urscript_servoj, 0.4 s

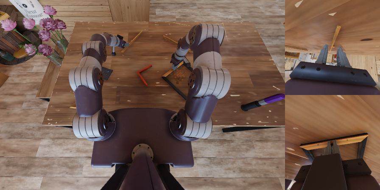R joints 7 40 31 72 -1 37 -45, 511 -244 33, -1 -1 -100, 64 -77 0, 7. L joints 4 62 28 37 63 30 -90, 725 136 56, 58 -41 -71, 58 82 0, 31. Torso joints 652. Base. Head 0 68. Camera 1 0 743, 37 0 -93, 0 -100 0
servoj([0.1161, 0.7054, 0.5375, 1.2624, -0.0230, 0.6420, -0.7904]) # right
rq_move(237) # right
servoj([0.0721, 1.0904, 0.4884, 0.6451, 1.0963, 0.5271, -1.5665]) # left
rq_move(170) # left
set_torso([0.652])
set_base([0.000, 0.000, 0.0000])
set_head([-0.0009, 1.1854])

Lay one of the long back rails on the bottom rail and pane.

servoj([0.1162, 0.7111, 0.5369, 1.2586, -0.0235, 0.6429, -0.7896]) # right
rq_move(255) # right
servoj([0.0710, 1.1090, 0.4737, 0.6362, 1.0880, 0.5289, -1.5563]) # left
set_base([0.000, 0.000, 0.0001])
